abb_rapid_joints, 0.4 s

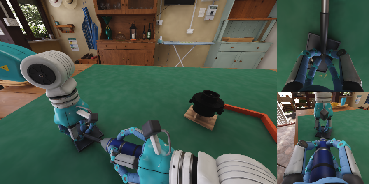R joints -4 16 -47 119 -151 34 -68, 296 46 60, 44 84 -32, 52 -53 -67, 28, tips 0 -21 122, 21 0 122, 0 21 123, -21 0 122. L joints 62 48 -83 112 -113 74 -83, 371 185 15, 0 0 -100, -95 -31 0, 20, tips 0 18 123, 15 0 122, 0 -15 123, -15 0 123. Torso joints 442. Base. Head 0 32. Camera 166 0 297, 85 0 -52, 0 -100 0
T_ROB_R: MoveAbsJ [-4.5,16.2,-47.4,118.9,-151.3,33.6,-67.6], vmax, fine, tool0;
T_ROB_R: g_MoveTo 28.0;
T_ROB_R: Set_thumb [0.0,-20.6,122.2];
T_ROB_R: Set_index [20.7,0.0,121.8];
T_ROB_R: Set_middle [0.0,20.8,122.8];
T_ROB_R: Set_ring [-20.8,0.0,121.9];
T_ROB_L: MoveAbsJ [61.8,48.3,-83.2,111.7,-113.1,74.0,-82.9], vmax, fine, tool0;
T_ROB_L: g_MoveTo 20.2;
T_ROB_L: Set_thumb [0.0,18.5,122.9];
T_ROB_L: Set_index [15.4,0.0,122.4];
T_ROB_L: Set_middle [0.0,-15.1,122.8];
T_ROB_L: Set_ring [-15.5,0.0,122.8];
Set_torso [442.1];
Set_base [0.0,0.0,0.0];
Set_head [0.2,31.6];

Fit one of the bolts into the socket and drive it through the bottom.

T_ROB_R: MoveAbsJ [-5.4,17.6,-47.0,121.5,-151.0,34.5,-67.2], vmax, fine, tool0;
T_ROB_R: g_MoveTo 13.3;
T_ROB_R: Set_thumb [1.0,7.4,104.2];
T_ROB_R: Set_index [-21.2,4.0,84.7];
T_ROB_R: Set_middle [2.0,-23.2,82.8];
T_ROB_R: Set_ring [18.3,5.0,89.8];
T_ROB_L: MoveAbsJ [62.4,48.9,-82.7,112.8,-112.3,74.7,-82.6], vmax, fine, tool0;
T_ROB_L: g_MoveTo 13.6;
T_ROB_L: Set_thumb [0.0,14.6,121.0];
T_ROB_L: Set_index [9.8,0.0,119.7];
T_ROB_L: Set_middle [0.0,-9.0,119.8];
T_ROB_L: Set_ring [-8.3,0.0,119.8];
Set_base [0.2,0.0,0.0];
